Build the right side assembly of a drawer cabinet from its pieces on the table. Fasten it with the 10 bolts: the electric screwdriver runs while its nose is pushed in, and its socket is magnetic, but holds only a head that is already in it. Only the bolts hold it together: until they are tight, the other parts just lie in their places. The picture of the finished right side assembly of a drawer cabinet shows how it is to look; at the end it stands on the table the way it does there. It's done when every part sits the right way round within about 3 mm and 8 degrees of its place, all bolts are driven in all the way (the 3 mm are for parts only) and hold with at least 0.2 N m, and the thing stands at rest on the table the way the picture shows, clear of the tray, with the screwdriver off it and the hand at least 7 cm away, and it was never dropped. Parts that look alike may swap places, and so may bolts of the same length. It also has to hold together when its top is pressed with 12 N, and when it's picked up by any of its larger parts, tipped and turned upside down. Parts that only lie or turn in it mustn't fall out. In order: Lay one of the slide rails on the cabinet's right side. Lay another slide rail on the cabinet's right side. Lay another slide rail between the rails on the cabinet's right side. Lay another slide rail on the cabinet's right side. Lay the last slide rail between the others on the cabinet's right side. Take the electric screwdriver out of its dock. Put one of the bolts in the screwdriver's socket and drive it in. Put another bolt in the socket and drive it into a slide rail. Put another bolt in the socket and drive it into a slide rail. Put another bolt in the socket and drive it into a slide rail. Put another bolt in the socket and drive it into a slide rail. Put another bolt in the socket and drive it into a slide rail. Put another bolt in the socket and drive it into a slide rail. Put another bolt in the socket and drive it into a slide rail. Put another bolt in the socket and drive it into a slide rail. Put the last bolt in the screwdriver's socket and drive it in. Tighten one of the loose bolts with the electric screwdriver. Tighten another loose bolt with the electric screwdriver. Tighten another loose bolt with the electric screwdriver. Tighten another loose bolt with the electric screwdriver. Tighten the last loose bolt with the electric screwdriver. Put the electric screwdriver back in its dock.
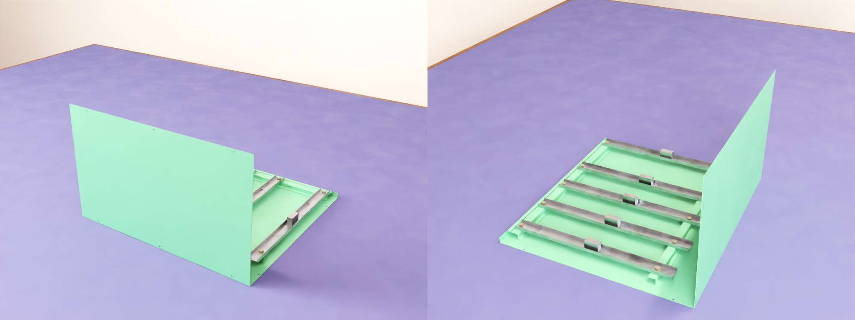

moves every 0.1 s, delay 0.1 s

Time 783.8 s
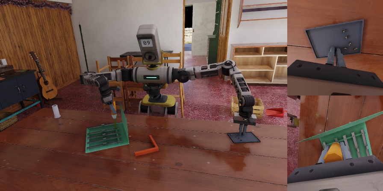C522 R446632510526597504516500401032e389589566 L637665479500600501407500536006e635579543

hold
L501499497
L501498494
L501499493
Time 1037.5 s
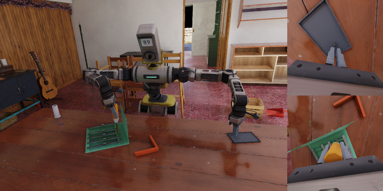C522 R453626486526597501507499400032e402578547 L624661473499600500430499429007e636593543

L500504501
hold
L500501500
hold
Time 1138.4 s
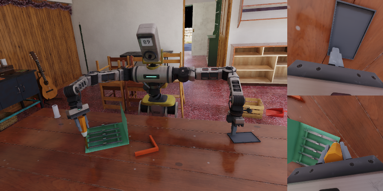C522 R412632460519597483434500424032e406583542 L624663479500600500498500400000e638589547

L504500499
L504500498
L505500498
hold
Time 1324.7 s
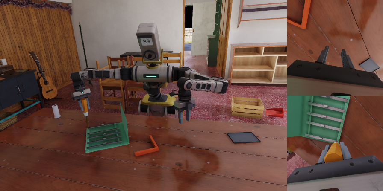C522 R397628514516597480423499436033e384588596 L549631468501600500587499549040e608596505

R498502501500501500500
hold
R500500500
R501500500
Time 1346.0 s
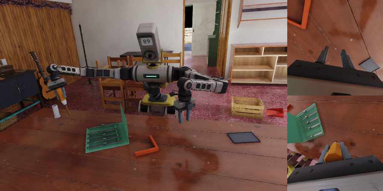C522 R351614537525589463403521485032e384589605 L549631468501600500587499549040e608596505

R467489527503519505500
R468490527504518505500
R467491527504518505500
R467491528505519505500
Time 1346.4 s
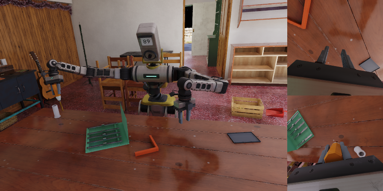C522 R336610549508592463402514513032e385589608 L549631468501600500587499549040e608596505

R468492528505519504500
R468492527505519504500
R469492527505519503500
R474494524506518503500
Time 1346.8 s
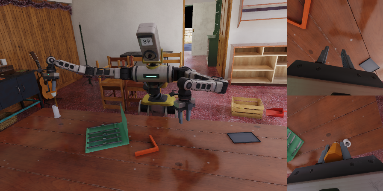C522 R322606561493595469409506541032e385587606 L549631468501600500587499549040e608596505

R480496519506517503500
R487498512504513502500
R492499507503508501500
R496499503502504501500
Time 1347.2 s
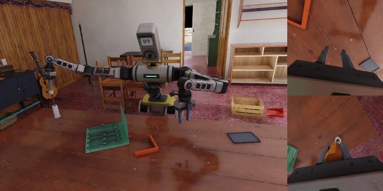C522 R314605569484596479421501561032e384584601 L549631468501600500587499549040e608596505

hold
R500499500
hold
hold
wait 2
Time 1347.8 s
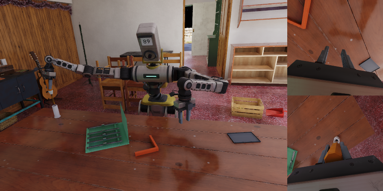C522 R314605570483597480422500562032e384584601 L549631468501600500587499549040e608596505

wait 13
R500502499
R501507499
R501514499
R501519500
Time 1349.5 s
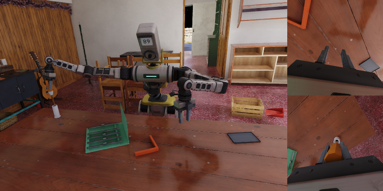C522 R314608569483597480422499562032e384585602 L549631468501600500587499549040e608596505

R501526500
R501532500
R501532501
R501528502
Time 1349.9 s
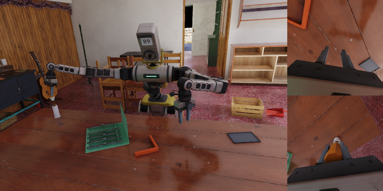C522 R314620569483597480422499562032e385589608 L549631468501600500587499549040e608596505

R501523501
R501519500
R500512500
hold
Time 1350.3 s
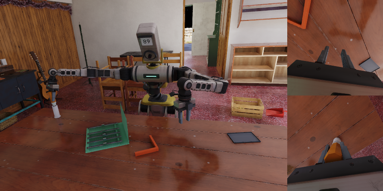C522 R314631569483597480422500562032e386590613 L549631468501600500587499549040e608596505

hold
R501498500
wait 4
R500501500
R500504500
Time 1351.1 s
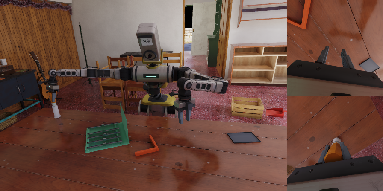C522 R314631569483596480422500562032e386590613 L549631468501600500587499549040e608596505

R500505501
R500505500
R501504500
R500499500
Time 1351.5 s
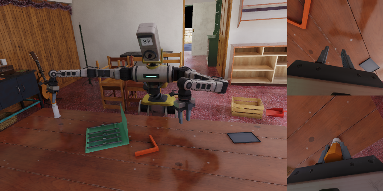C522 R314633569483596480422499562032e386590614 L549631468501600500587499549040e608596505

hold
hold
hold
hold
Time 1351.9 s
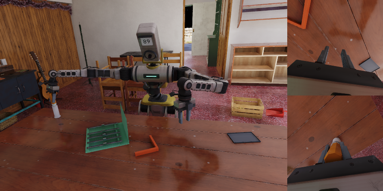C522 R314633569483597480422499562032e386590613 L549631468501600500587499549040e608596505

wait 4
R500500500500500500525
hold
hold
hold
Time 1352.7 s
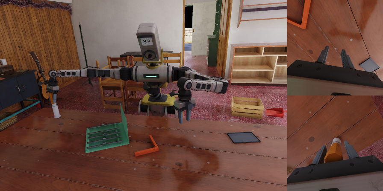C522 R314633569483597480422499562057e386590613 L549631468501600500587499549040e608596505

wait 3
R500498500
R500494500
R500488500
R501483500
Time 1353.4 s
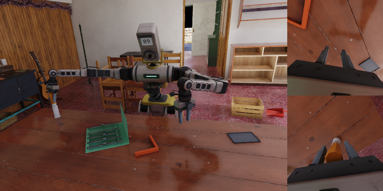C522 R314630569483597480422500562057e386590613 L549631468501600500587499549040e608596505

R500478500
R500475500
R500474500
R500473499
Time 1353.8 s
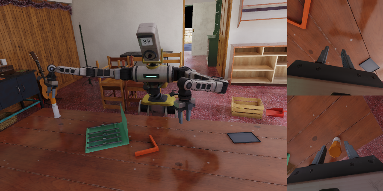C522 R314620569483596480422500562057e385589609 L549631468501600500587499549040e608596505

R500473499
R500473500
R499473500
R499474500
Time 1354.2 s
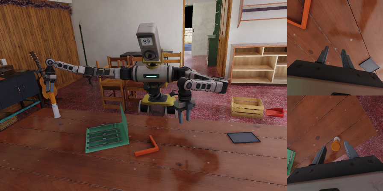C522 R314609570484597480422500562057e384587604 L549631468501600500587499549040e608596505

R500478499
R501482500
R500487500
R500492500
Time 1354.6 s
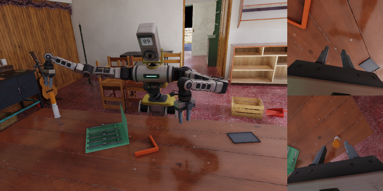C522 R314600570484597480422500562057e384582597 L549631468501600500587499549040e608596505

hold
hold
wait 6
R500499500
hold
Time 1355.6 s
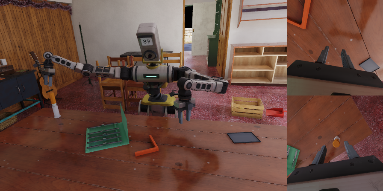C522 R314599569483597480422500562057e385580596 L549631468501600500587499549040e608596505

hold
hold
hold
hold
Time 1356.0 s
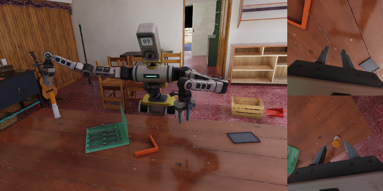C522 R314599569483597480422500562057e385580596 L549631468501600500587499549040e608596505

hold
hold
hold
hold
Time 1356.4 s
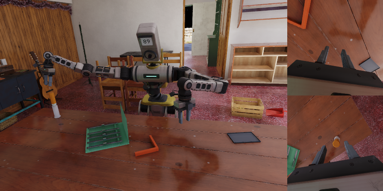C522 R314599569483597480422500562057e385580596 L549631468501600500587499549040e608596505

done
